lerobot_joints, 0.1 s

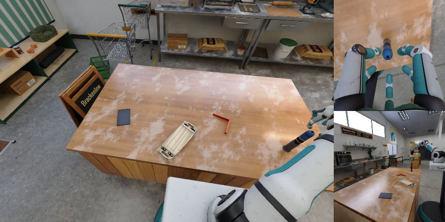R joints 48 49 63 -1 65 112, 527 -520 265, 2 -6 -100, -93 -36 0, 70, tips 0 -43 147, 41 -13 146, 25 35 147, -25 35 146, -41 -14 146. Torso joints 720. Base. Camera 17 195 900, 61 9 -78, 15 -99 0
{"j1.pos": 47.6, "j2.pos": 48.9, "j3.pos": 62.6, "j4.pos": -1.3, "j5.pos": 65.2, "j6.pos": 111.5, "grip.pos": 44, "thumb_x.pos": 0.0, "thumb_y.pos": -43.0, "thumb_z.pos": 146.6, "index_x.pos": 41.0, "index_y.pos": -13.2, "index_z.pos": 146.2, "middle_x.pos": 25.4, "middle_y.pos": 35.0, "middle_z.pos": 146.6, "ring_x.pos": -25.3, "ring_y.pos": 34.9, "ring_z.pos": 146.2, "little_x.pos": -41.3, "little_y.pos": -13.5, "little_z.pos": 146.3, "t1.pos": 720.0, "forward.pos": 0.0, "left.pos": 0.0, "turn_left.pos": 0.0}

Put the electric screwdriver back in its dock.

{"done": true}
